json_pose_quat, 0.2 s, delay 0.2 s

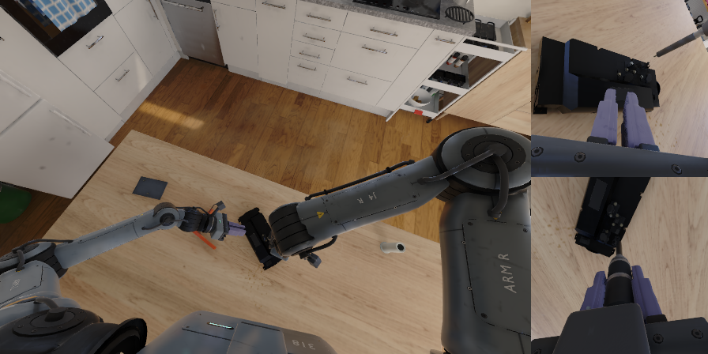R 246 -40 230, -1 0 -100, 97 -25 -1, 30. L 267 119 106, 2 -81 -59, -77 -39 51, 12. Base. Head 10 68. Camera 216 10 860, 37 7 -93, 18 -98 0
{"right": {"position": [0.246, -0.040, 0.230], "rotation": [0.002, -0.790, -0.614, 0.003], "gripper": 0.030}, "left": {"position": [0.267, 0.119, 0.106], "rotation": [0.408, 0.809, -0.372, 0.200], "gripper": 0.012}, "base": [0.000, 0.000, 0.000], "head": [0.176, 1.185]}

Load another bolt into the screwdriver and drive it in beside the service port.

{"right": {"position": [0.248, -0.038, 0.216], "rotation": [0.001, -0.790, -0.613, 0.008], "gripper": 0.001}, "left": {"position": [0.285, 0.204, 0.100], "rotation": [0.390, 0.905, -0.138, 0.098]}, "head": [0.179, 1.186]}
